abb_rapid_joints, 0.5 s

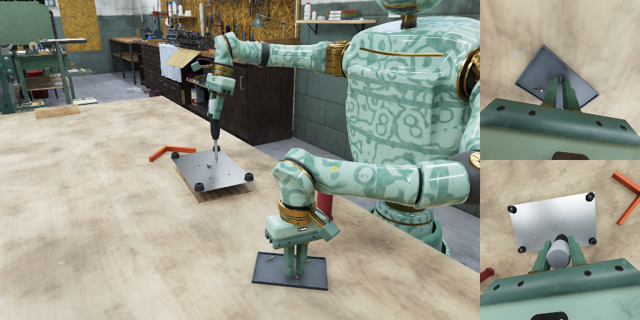R joints 99 72 -77 114 116 -106 75, 507 -360 966, 27 0 -96, 0 -100 0, 31. L joints 74 27 -66 74 100 -113 -22, 590 189 780, -1 1 -100, 98 -18 -1, 12. Torso joints 240. Base. Camera 958 655 1251, -44 -82 -37, -88 48 -2
T_ROB_R: MoveAbsJ [98.9,71.7,-77.0,113.6,116.3,-106.4,75.0], vmax, fine, tool0;
T_ROB_R: g_MoveTo 31.2;
T_ROB_L: MoveAbsJ [73.8,26.8,-65.8,74.0,100.2,-113.2,-21.8], vmax, fine, tool0;
T_ROB_L: g_MoveTo 12.4;
Set_torso [240.1];
Set_base [0.0,0.0,0.0];

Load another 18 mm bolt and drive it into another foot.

T_ROB_R: MoveAbsJ [98.0,71.8,-77.1,113.6,115.5,-105.5,74.5], vmax, fine, tool0;
T_ROB_R: g_MoveTo 0.5;
T_ROB_L: MoveAbsJ [73.3,26.6,-65.8,73.6,99.3,-112.5,-22.4], vmax, fine, tool0;
Set_base [0.0,0.1,0.0];
